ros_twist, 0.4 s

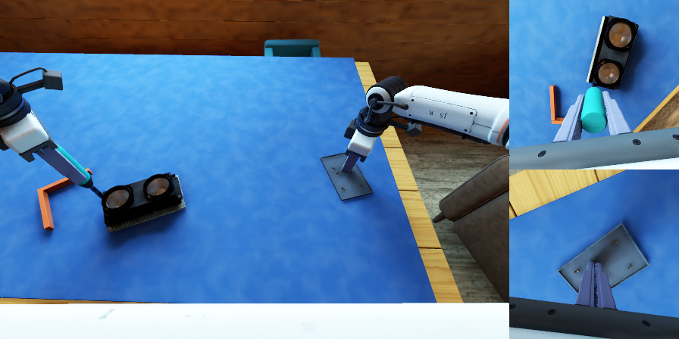R 542 -269 15, 0 0 -100, -86 51 0, 2. L 435 389 161, 0 -1 -100, -72 -69 0, 33. Base. Head 0 56. Camera 140 -1 602, 56 0 -83, 0 -100 0

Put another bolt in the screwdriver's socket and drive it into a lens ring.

right_twist: {linear: {x: -0.001, y: -0.001, z: 0.023}, angular: {x: 0.00, y: 0.00, z: 0.00}}
right_gripper: {position: 0.000}
left_twist: {linear: {x: 0.004, y: 0.000, z: 0.011}, angular: {x: 0.00, y: 0.00, z: 0.00}}
left_gripper: {position: 0.000}
cmd_vel: {linear: {x: 0.000, y: 0.000}, angular: {z: 0.000}}
head: {pan: 0.00, tilt: 0.00}
